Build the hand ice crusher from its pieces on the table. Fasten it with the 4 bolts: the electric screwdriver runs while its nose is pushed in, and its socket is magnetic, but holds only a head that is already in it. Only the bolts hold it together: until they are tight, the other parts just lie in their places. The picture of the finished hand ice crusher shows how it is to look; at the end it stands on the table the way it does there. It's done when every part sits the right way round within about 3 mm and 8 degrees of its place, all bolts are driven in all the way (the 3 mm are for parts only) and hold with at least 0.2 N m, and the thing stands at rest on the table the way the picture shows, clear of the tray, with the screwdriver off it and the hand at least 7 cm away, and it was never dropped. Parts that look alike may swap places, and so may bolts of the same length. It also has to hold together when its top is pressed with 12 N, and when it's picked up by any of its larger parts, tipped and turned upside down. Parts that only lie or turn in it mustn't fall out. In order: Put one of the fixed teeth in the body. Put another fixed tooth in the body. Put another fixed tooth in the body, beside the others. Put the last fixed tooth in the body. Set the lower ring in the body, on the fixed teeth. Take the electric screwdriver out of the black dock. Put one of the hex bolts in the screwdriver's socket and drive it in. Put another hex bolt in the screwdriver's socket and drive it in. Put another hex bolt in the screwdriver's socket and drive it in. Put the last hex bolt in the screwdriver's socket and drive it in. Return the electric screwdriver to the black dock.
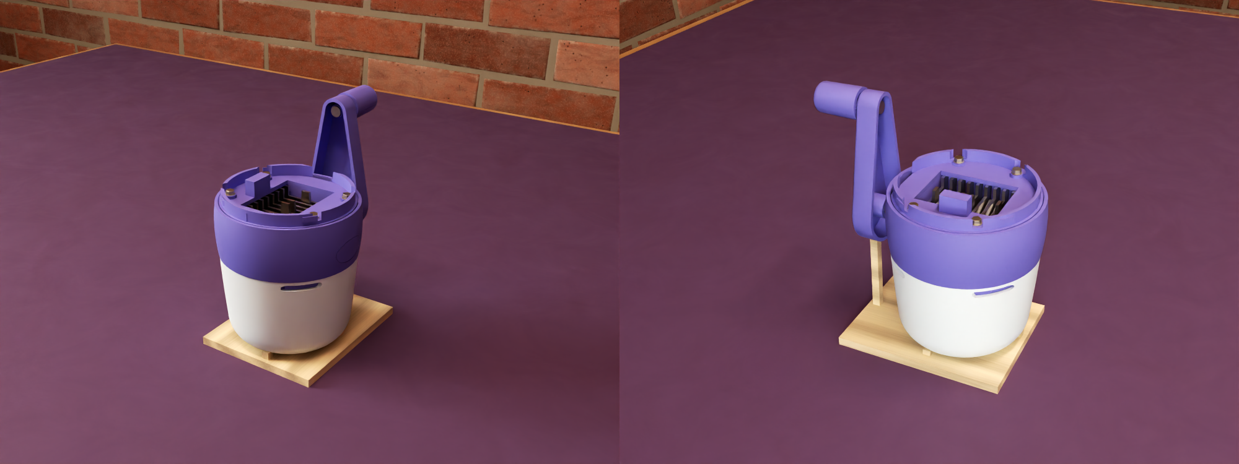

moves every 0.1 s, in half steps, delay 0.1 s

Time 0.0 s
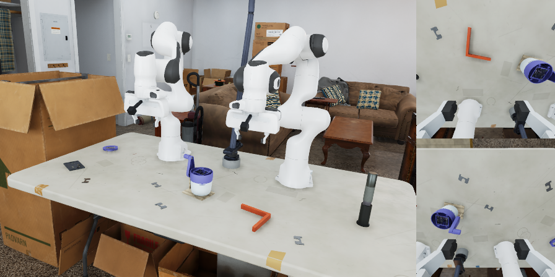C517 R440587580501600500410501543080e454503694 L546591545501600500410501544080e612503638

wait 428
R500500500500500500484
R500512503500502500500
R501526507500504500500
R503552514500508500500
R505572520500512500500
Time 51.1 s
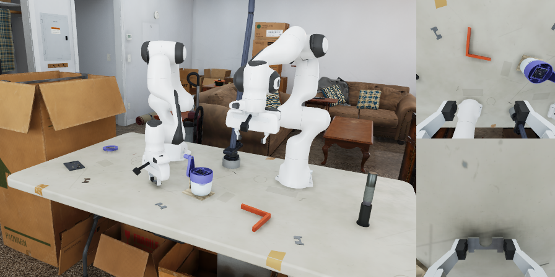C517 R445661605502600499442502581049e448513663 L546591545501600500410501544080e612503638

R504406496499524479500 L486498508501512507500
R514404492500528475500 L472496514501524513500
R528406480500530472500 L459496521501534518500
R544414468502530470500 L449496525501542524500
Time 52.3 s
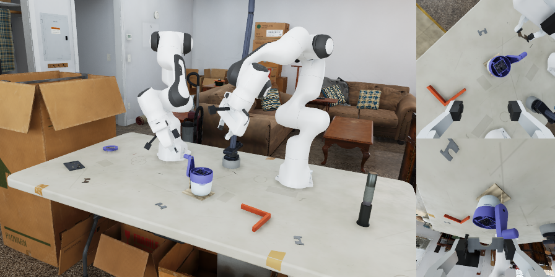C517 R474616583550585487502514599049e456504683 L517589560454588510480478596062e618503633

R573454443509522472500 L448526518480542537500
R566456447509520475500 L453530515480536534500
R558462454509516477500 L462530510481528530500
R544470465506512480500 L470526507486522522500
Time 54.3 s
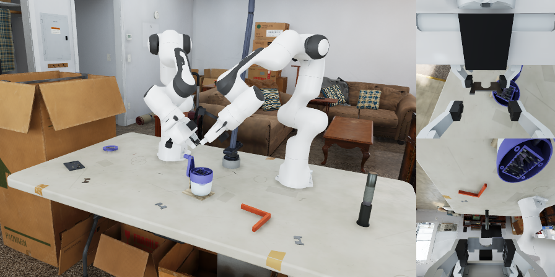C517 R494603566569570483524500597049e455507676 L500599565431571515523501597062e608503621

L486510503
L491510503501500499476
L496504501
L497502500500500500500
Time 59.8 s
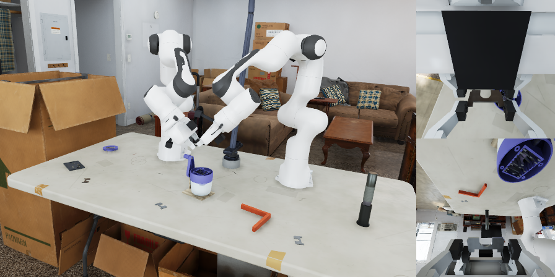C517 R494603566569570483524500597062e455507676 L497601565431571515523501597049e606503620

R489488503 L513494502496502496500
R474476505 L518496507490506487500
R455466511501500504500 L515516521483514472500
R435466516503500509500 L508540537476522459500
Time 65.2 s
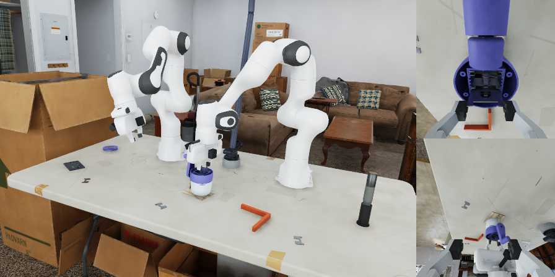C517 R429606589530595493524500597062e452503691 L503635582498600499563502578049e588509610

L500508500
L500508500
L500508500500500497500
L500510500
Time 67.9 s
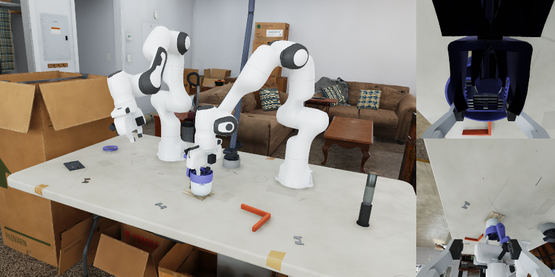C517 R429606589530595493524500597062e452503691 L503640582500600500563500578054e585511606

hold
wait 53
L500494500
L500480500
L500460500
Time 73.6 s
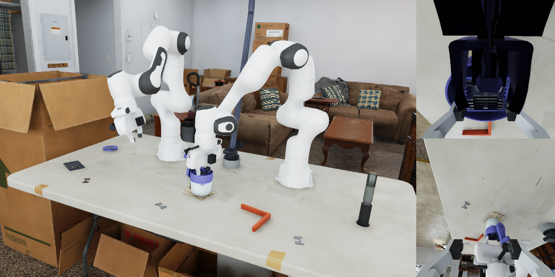C517 R429606589530595493524500597062e452503691 L503639582500600500563500578054e586510607

L500440500500498500500
L503424497500496500510
L511420486500492500500
L527434471500488500500
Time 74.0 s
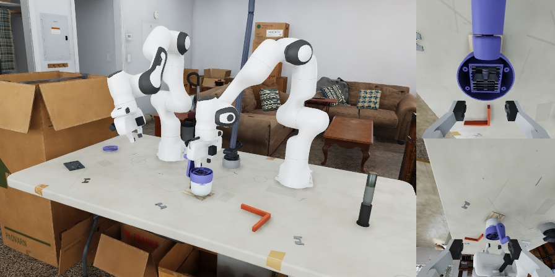C517 R429606589530595493524500597062e452503691 L504624581499600500561501579061e595506615

L547478451501486499500
L563520438501486499500
L573546434500488497500
L570548434499490499500
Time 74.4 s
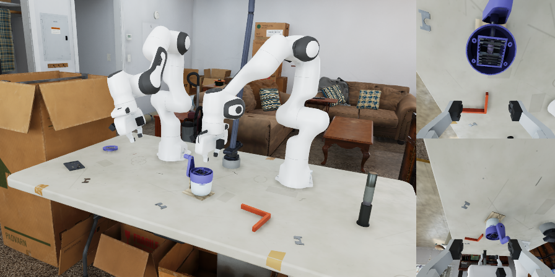C517 R429606589530595493524500597062e452503691 L514623571500600500554500584064e599505616

L570546434500490500500
L569540433500488500500
L569534433500488500500
L570532434500490500500
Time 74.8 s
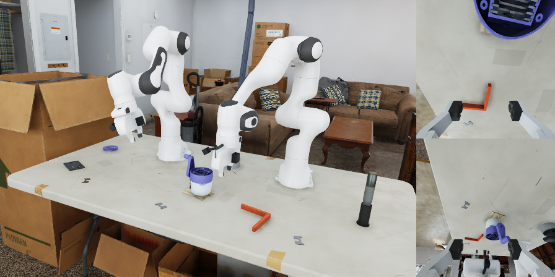C517 R429606589530595492524500597062e452503691 L528633557500600500547500588064e599506610

L573528431499490499500
L573526429499490499500
L573522429500488500500
L573518429499488501500
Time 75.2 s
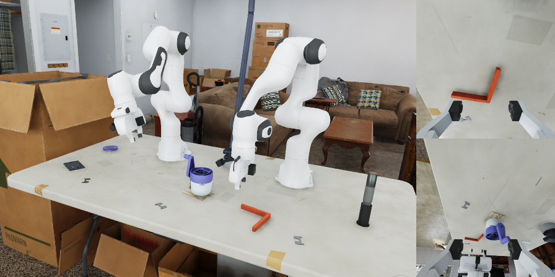C517 R429606589530595492524500597062e452503691 L543638542500600500541500591064e600507603

L574514427499490499500
L574510427499490499500
L574506427500488500500
L574502427499488501500
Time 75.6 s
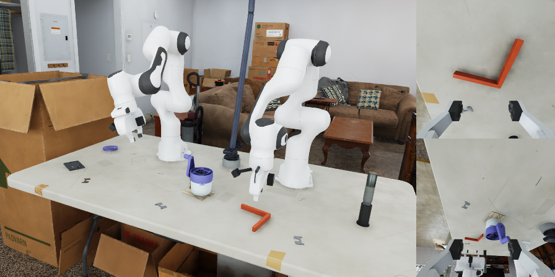C517 R429606589530595492524500597062e452503691 L559641527500600500533500594064e602509596

L574498427500490500500
L573494429499490499500
L573494429499488499500
L570506431499486499500
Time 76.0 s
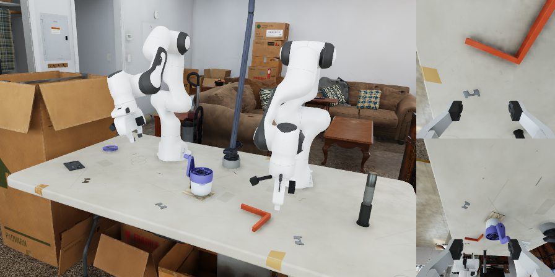C517 R429606589530595492524500597062e452503691 L574641512500600500526500597064e605511590

L563534441500486500500
L550562454500486500500
L530574473500488500500
L511568489497492500500
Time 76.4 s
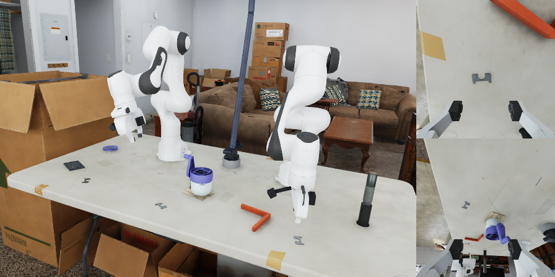C517 R429606589530595492524500597062e452503691 L586649500500600501516499599064e605518579

L503550497497494500500
L500534500
hold
L499506501
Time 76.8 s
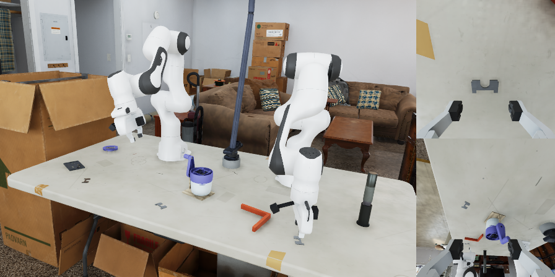C517 R429606589530595493524500597062e452503691 L587659500500600500513500599064e604522573

hold
hold
hold
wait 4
L500510500
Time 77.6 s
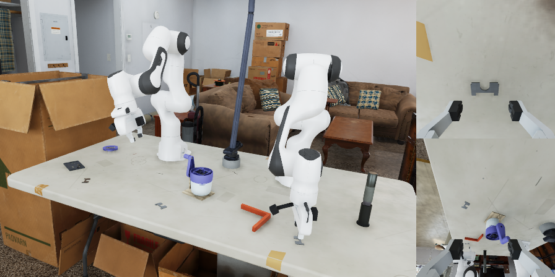C517 R429606589530595493524500597062e452503691 L587659500500600500513500599064e604522573

L499522499500498500500
L499530499
L499528499
L499524501
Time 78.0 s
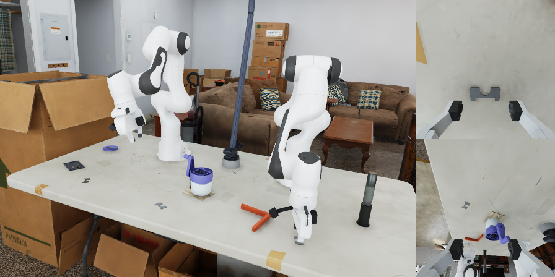C517 R429606589530595493524500597062e452503691 L587663499500600500512500599064e603525570

L499520501
L499510499
L500504500
hold
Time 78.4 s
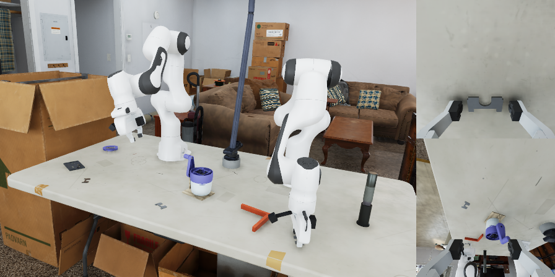C517 R429606589530595493524500597062e452503691 L587667499500600500512500599064e603527568

hold
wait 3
L500502500
L500506500500500500476
hold
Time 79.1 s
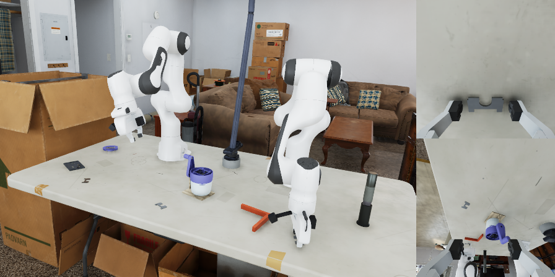C517 R429606589530595493524500597062e452503691 L587667499500600500512500599064e603527568

hold
hold
hold
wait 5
Le516500496
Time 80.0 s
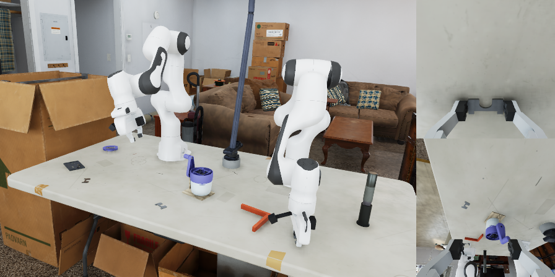C517 R429606589530595493524500597062e452503691 L587667499500600500512500599049e603527568

hold
hold
hold
hold
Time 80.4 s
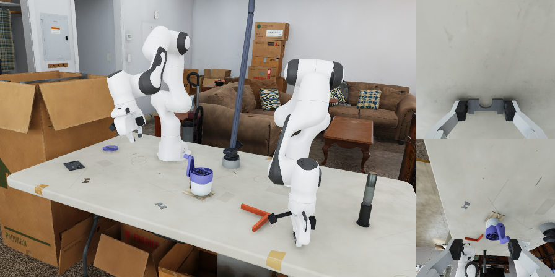C517 R429606589530595493524500597062e452503691 L587667499500600500512500599049e605527568

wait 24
L500492500
L500476500
L500454500501492501500
L500432500504478504500
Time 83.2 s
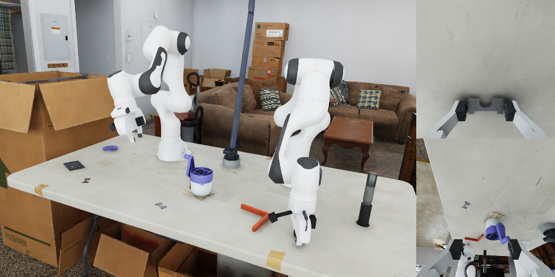C517 R429606589530595493524500597062e452503691 L587664499500600500511500599049e606524570

R504498499497494500500 L499416501508466509500
R511496497494486500500 L497406503510456510500
R521492496489476500500 L489408511514448511500
R531488495480464500500 L469414522517444511500
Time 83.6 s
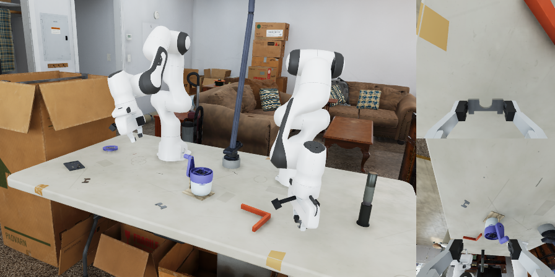C517 R430606588531595492517503599062e453503692 L586647500493600504484495599049e609515582

R538484493476452501500 L450426535520442509500
R545482492475448500500 L437440545521444507500
R547480491473446501500 L427454552521446507500
R545480492472446503500 L422464554520448506500
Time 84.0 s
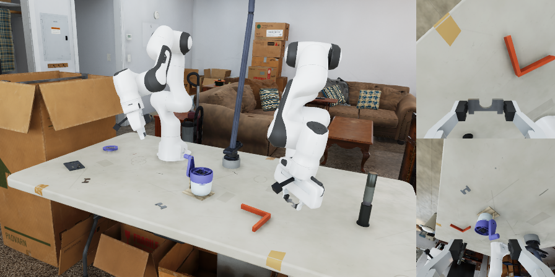C517 R439602587535593487482520596062e456503695 L576632508483598512446481582049e608509593

R547480493470446504500 L419470557521452504500
R547480493470446504500 L420474556523454503500
R547480491470446504500 L420476556523454503500
R545480489469448505500 L420476556523454503500
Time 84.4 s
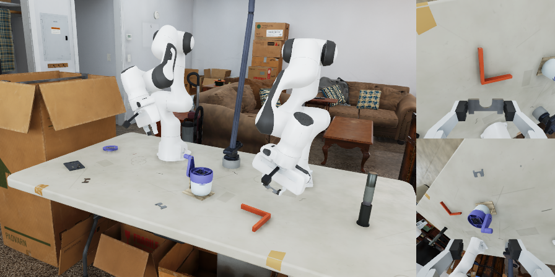C517 R448598585538590481446538575062e457502699 L559626520475595519421469553049e606507600

R547480491469448505500 L422474557524454502500
R547480493467448507500 L422474557527456502500
R545480492467450507500 L422472557527456502500
R547478491466450508500 L420474556527456499500
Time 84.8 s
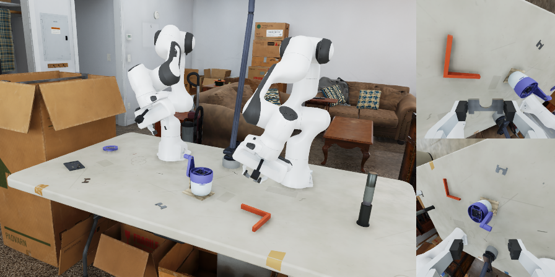C517 R458594583542587476421549537062e458502702 L542620532467591526409462517049e605506605

R548480492467450510500 L419474554527458499500
R548480492466450511500 L419474554530458499500
R547482491465452512500 L420472556530458499500
R543488489463452511500 L422474557530460496500
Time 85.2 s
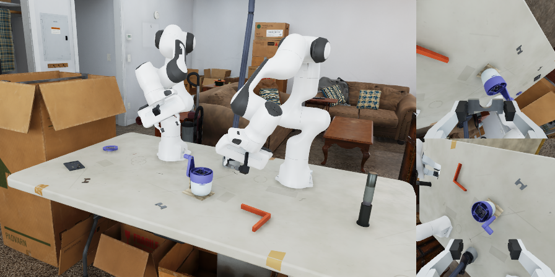C517 R468590581546584471411546493062e458502705 L525615544459585532409464479049e603505609

R540498489465452512500 L422474557531460495500
R536510485465452512500 L420474556533460496500
R534520483463454514500 L419474554533462496500
R530528479463456514500 L422476554534464495500
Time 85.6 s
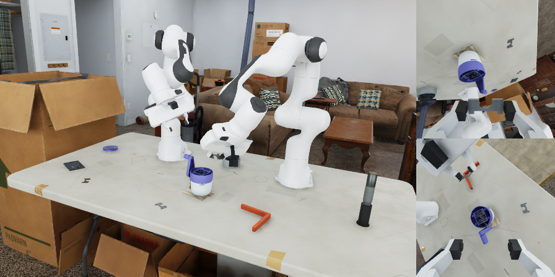C517 R476590578549580466418530452062e457502702 L508609556452579538419477446049e601505610

R528530480466458514500 L429476550531466495500
R523528483470464512500 L437478542527472496500
R517522489476474510500 L450482532523478497500
R511516492482482507500 L464488524517484497500
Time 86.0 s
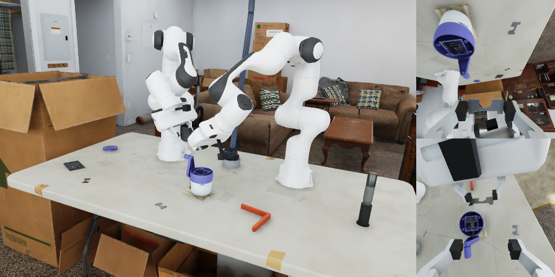C517 R482596574552577462434508425062e457503695 L494604566446573542434495425049e598506610

R507510493490490504500 L480492514510490499500
R503504497496496501500
hold
hold
